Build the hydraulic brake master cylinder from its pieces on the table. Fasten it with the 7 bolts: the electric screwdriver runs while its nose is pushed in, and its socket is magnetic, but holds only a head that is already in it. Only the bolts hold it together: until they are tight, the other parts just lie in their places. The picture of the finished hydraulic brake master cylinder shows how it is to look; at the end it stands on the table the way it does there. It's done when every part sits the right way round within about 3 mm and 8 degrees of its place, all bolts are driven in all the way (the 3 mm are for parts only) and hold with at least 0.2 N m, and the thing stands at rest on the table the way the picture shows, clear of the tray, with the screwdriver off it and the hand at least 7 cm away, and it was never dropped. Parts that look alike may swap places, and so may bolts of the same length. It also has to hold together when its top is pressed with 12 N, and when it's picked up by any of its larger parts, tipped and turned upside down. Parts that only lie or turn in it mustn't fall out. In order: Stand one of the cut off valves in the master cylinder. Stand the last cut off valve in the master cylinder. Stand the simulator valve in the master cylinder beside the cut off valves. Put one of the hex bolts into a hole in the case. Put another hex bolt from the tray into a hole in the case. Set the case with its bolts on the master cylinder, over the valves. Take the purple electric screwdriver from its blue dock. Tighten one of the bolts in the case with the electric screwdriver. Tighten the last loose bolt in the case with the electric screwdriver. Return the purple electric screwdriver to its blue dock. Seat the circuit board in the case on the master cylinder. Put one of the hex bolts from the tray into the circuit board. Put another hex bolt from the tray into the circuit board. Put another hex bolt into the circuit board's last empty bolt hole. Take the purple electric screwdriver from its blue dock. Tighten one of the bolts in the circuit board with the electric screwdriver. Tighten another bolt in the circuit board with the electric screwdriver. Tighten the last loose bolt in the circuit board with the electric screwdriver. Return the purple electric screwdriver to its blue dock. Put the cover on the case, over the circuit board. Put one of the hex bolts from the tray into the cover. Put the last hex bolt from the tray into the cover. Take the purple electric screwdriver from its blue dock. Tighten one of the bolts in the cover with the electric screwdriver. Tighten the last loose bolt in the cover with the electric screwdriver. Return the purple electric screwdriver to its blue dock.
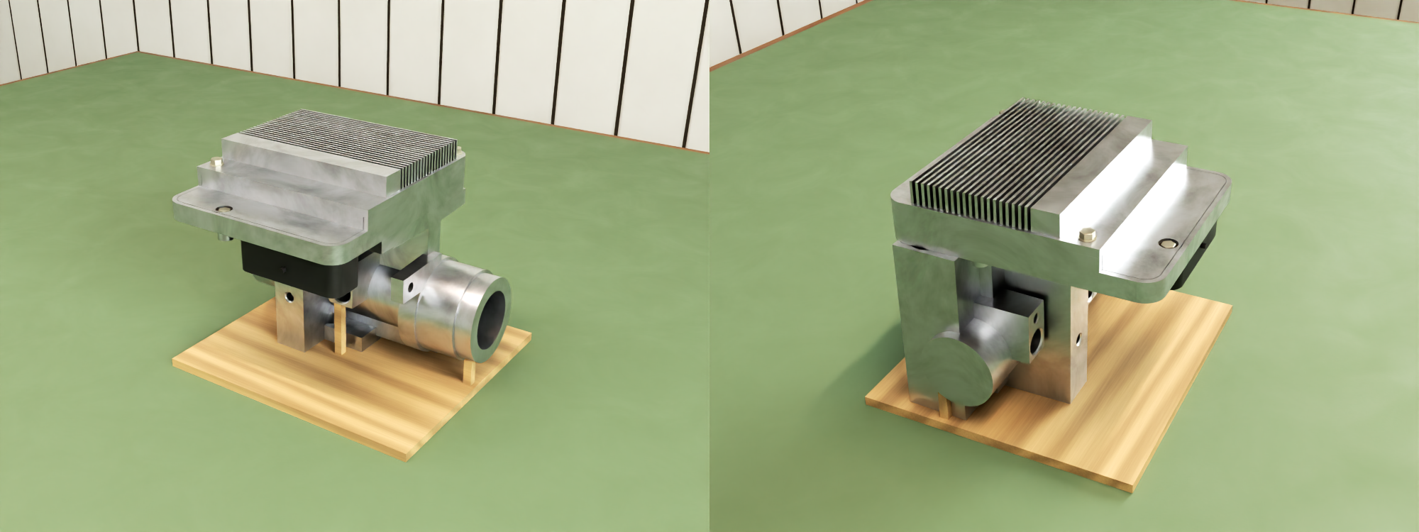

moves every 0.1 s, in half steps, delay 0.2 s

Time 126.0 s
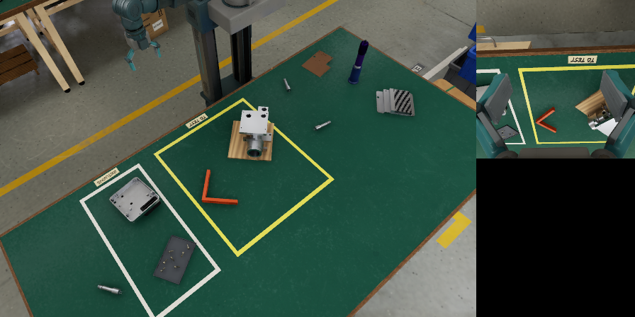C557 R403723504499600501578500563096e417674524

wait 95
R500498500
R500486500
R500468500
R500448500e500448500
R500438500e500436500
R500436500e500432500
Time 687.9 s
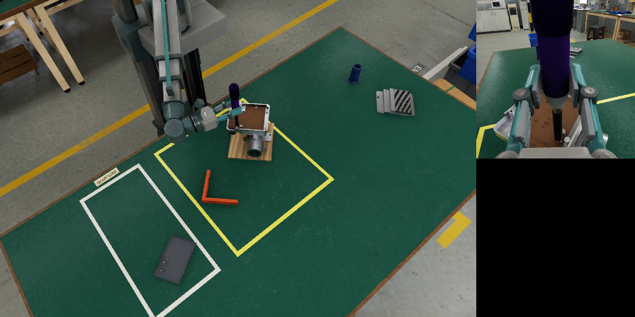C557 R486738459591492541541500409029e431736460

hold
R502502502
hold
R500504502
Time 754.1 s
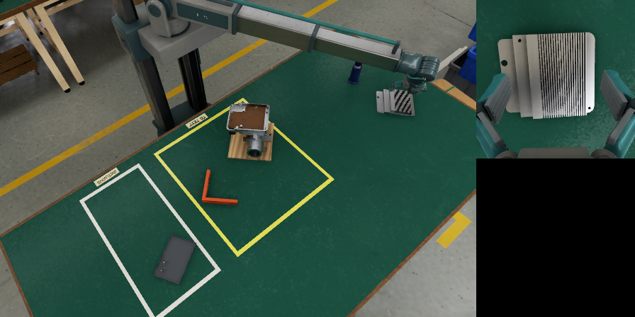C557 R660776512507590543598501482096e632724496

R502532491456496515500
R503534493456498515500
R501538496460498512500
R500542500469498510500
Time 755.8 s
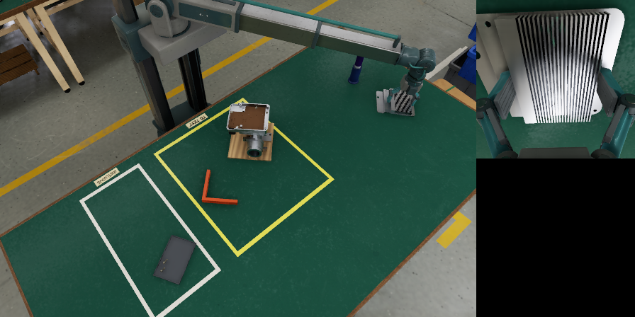C557 R660792510493600502598508483085e639733515

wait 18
R500496500
R500486500
R500470500
R496450501
R487438498
R466440494
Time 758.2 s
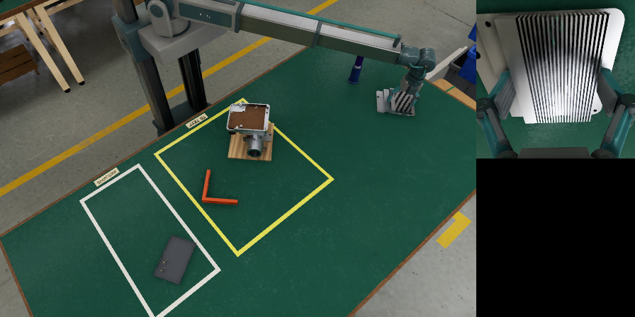C557 R660791510492600502598508483085e639732515

R438448488
R406454480500498498500
R383456476
R370456472
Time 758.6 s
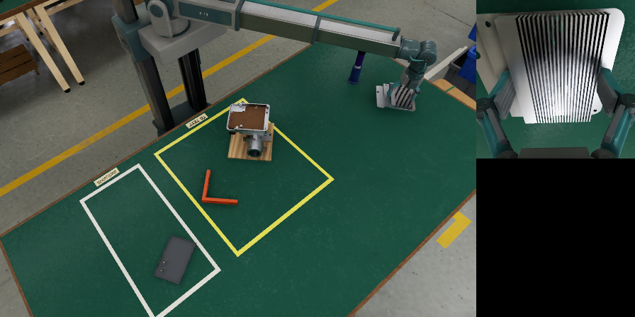C557 R657783510493600502598508483085e635724515

R368460473
R369462475
R369464477
R367464477500498498500
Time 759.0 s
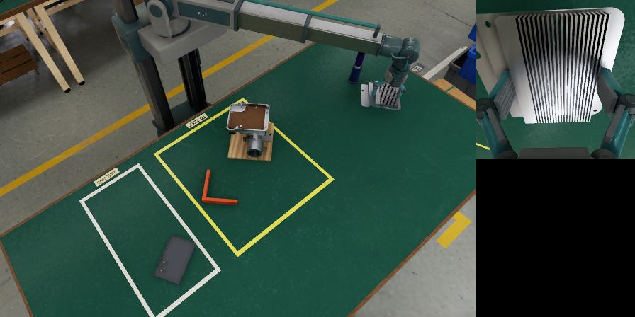C557 R636776506494600502598506484085e615718512

R367464477
R367462475
R371462474
R372462472500500500500
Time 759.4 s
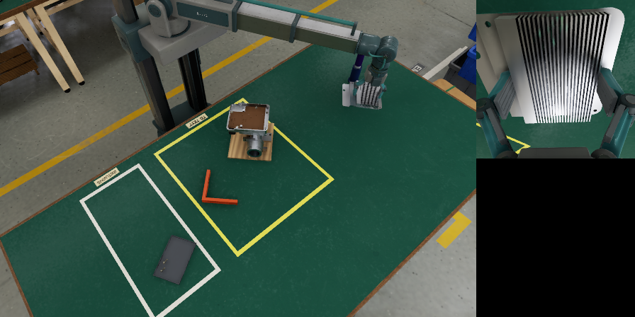C557 R615770502495600502599506485085e594713510

R372462472500498500500
R373460474500498498500
R371458474
R369458475500500498500
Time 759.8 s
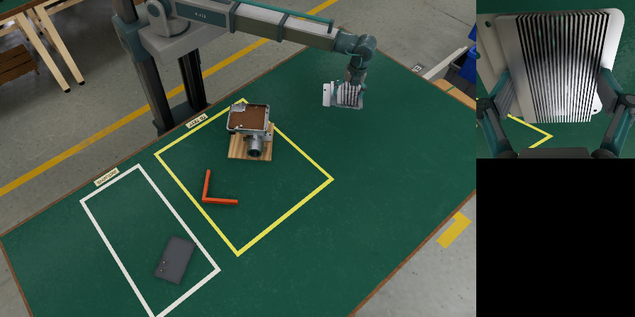C557 R594765498495600502599505485085e573708507

R364458474
R365460476500500498500
R365462478500498498500
R369464477
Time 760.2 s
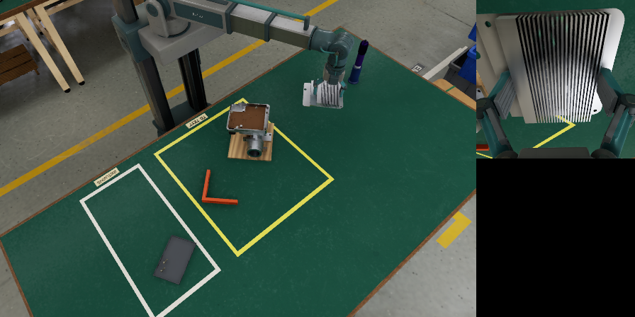C557 R573758493497600502599504486085e552703504

R371466474
R372470472
R368478473498498500500
R366486473500498500500
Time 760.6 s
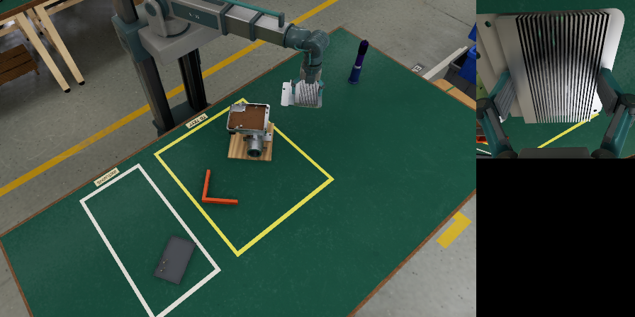C557 R551752490498600502599502487085e531698502

R364490474
R364492474500500498500
R366496473
R367500475
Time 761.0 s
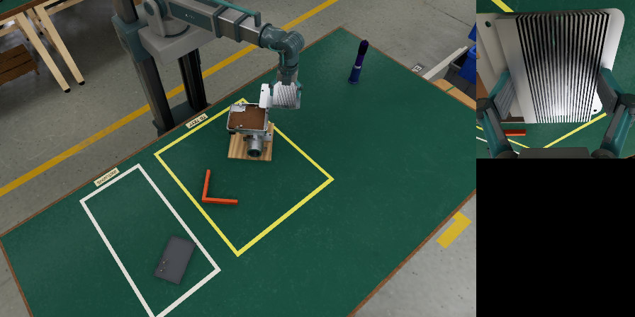C557 R533750486498600501599502487085e511696500

R369504477500498498500
R373506478
R387508483
R414514488
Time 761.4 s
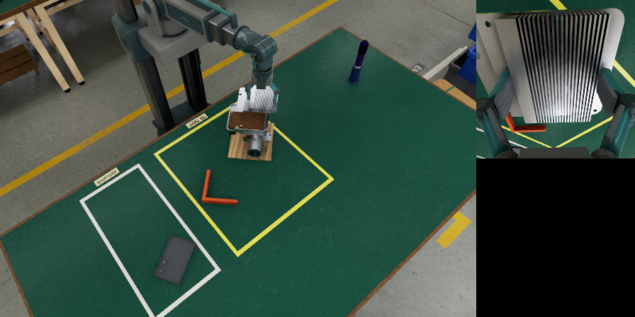C557 R508750481500600501599500488085e491696499

R446516494498500500500
R473512497
hold
hold
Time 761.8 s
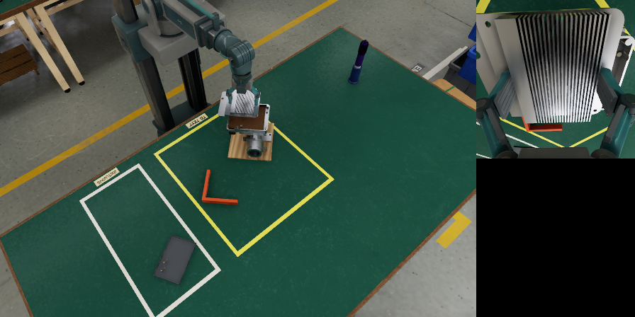C557 R493752479501600501599500488085e477698498

hold
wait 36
R503498495
R510502488502500500500
R522504479504500499500
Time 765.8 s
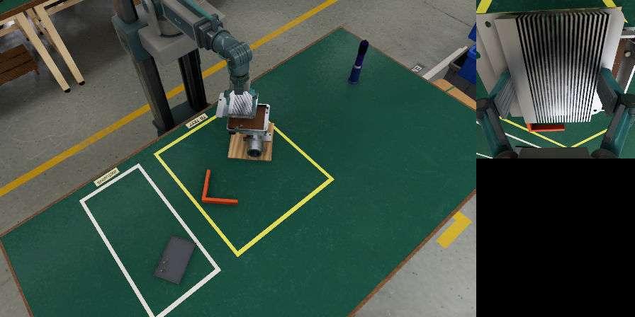C557 R491753479500600501599500488085e475699498

R537508470506500501500
R548510464508500500500
R551508459510500500500
R544508465
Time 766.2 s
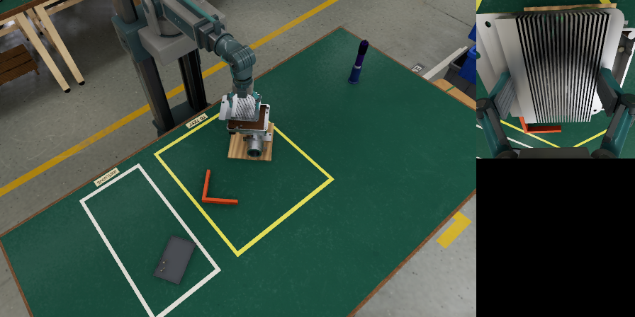C557 R495754475500600503599500488085e478699495

R530510474506500499500
R516510487
R507508493
R501504494
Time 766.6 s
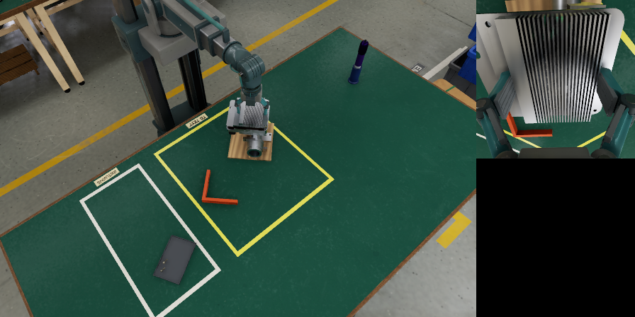C557 R502756470501600507599500488085e485701486

R499500494
R499500494
R499500496
R499502496496500501500
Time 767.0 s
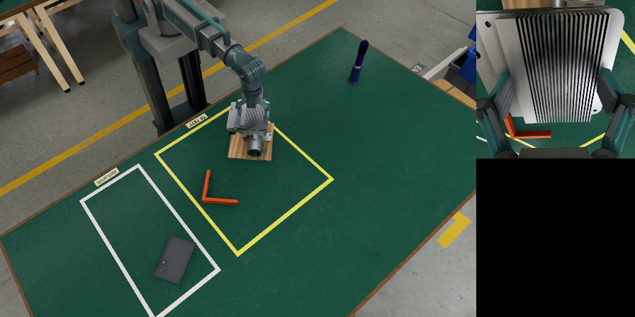C557 R502757469501600508599500488085e486702485

R499504496494500499500
R500504498492498500500
R502506498492498500500
R502506498492498500500
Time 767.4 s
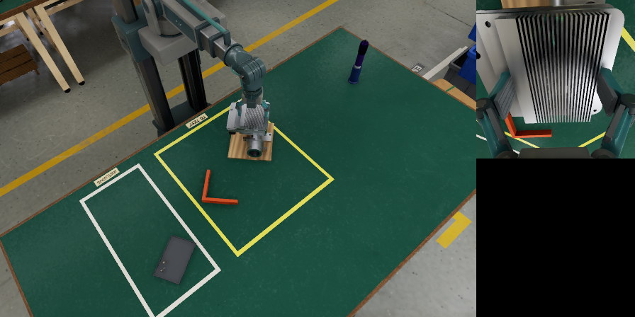C557 R502758469501600506599500487085e486702485

R501508496492498500500
R501506496
R502504498494498501500
R500502500
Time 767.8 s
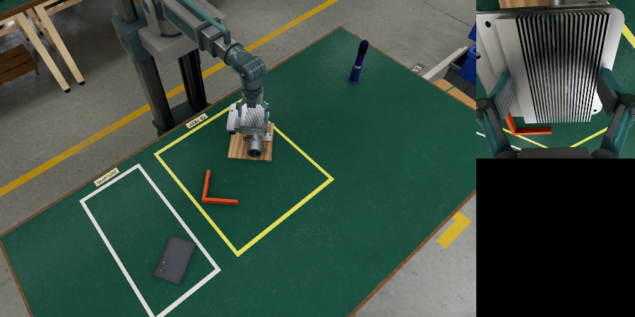C557 R502759469500600502599500487085e486703487

R500500502500498498500
R501500504
R501500506
R499500506
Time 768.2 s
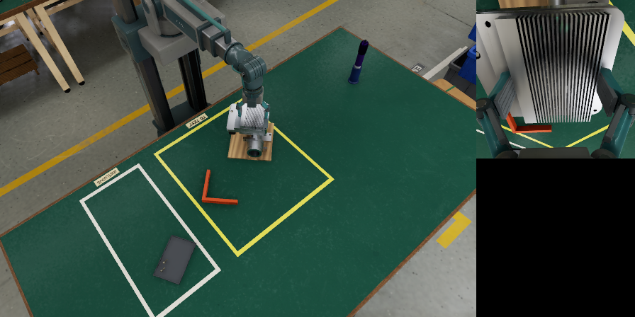C557 R502760469500600500599500488085e486704489

hold
R497500505
hold
R494500503
R494500501
hold
R492500500
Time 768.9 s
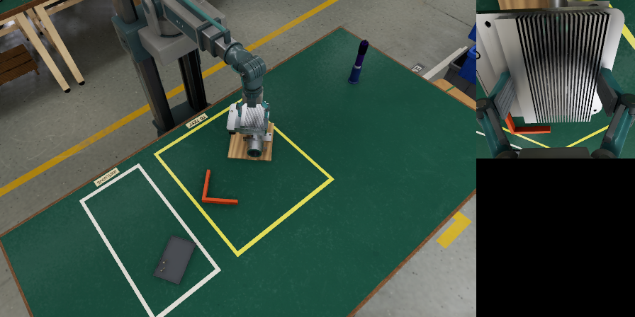C557 R502760469500600501599500489085e486704489

hold
R492500500
hold
hold
R492502500
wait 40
R491504498500502500514
hold
hold
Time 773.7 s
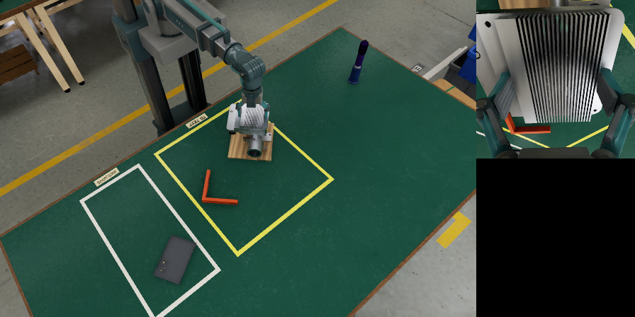C557 R502760469501600501599499489085e485704489

hold
R498500500500500500500
hold
hold
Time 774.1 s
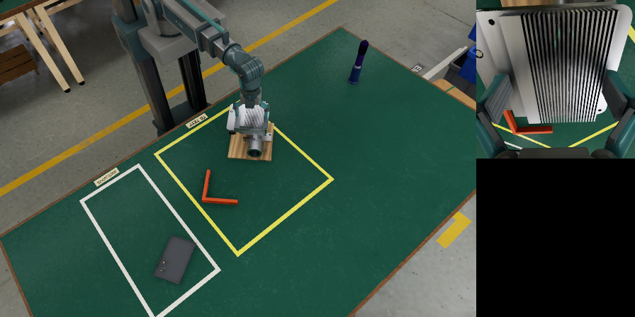C557 R501760469501600501599500488096e485704488

hold
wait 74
R500488500
R500474500
R491458487500494502500
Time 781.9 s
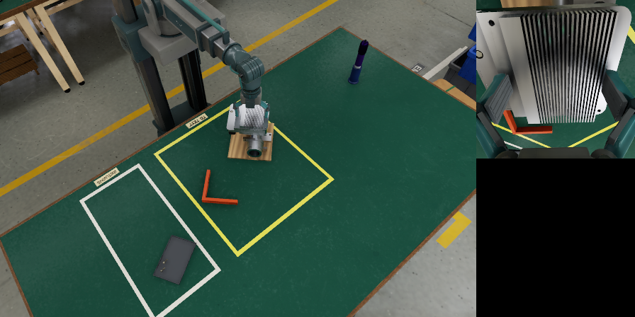C557 R501760469500600501599500488096e485704489

R482448471503486504500
R469450447503474506500
R461456428504464507500
R458472419504456509500
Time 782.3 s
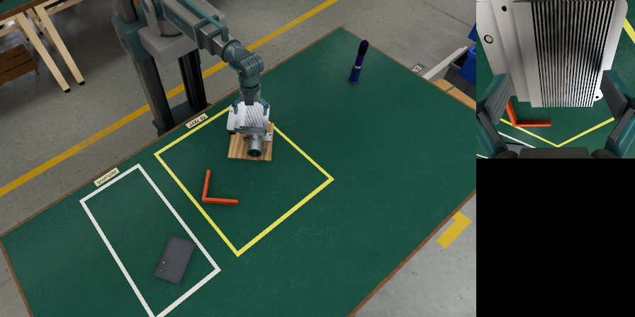C557 R500755468500600501600501491096e484700487

R455484415504452511500
R452496414504452511500
R448504412504452511500
R447512408502454512500
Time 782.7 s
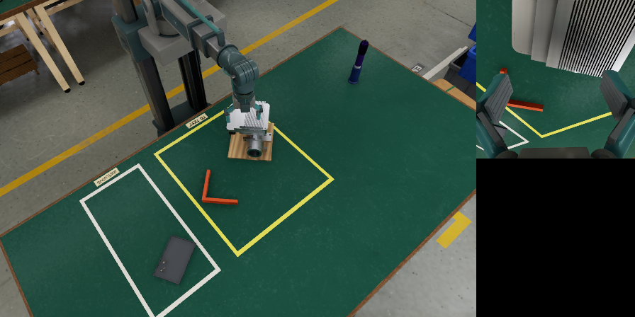C557 R492749454494600503598506517096e482695475

R449520408502454512460
R451524408502452512460
R451528408504452511460
R449528408504452511460
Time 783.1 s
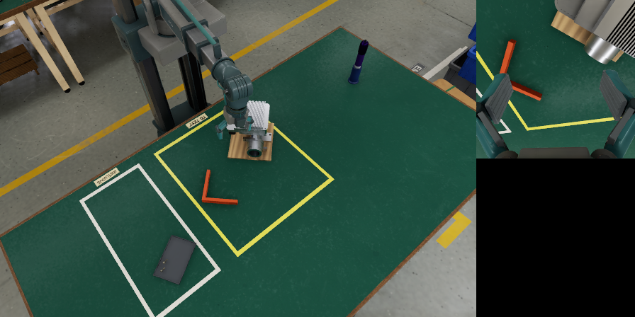C557 R484751439487599502590511542092e479696462

R449526408504454509460
R449526408504454509460
R451530408504452509500
R451530408502452512500
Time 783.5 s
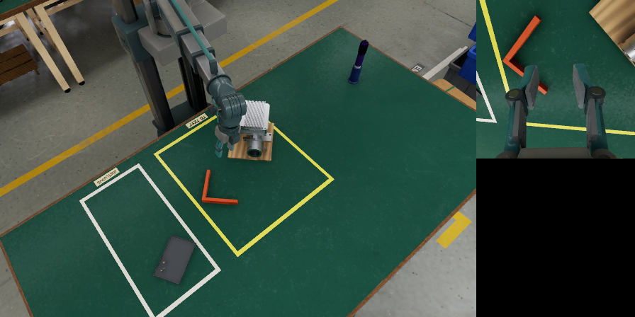C557 R475755425481598501575514564032e476700448

R449528406502452512500
R449526404502452512500
R448526402504454511500
R447526404504454511500
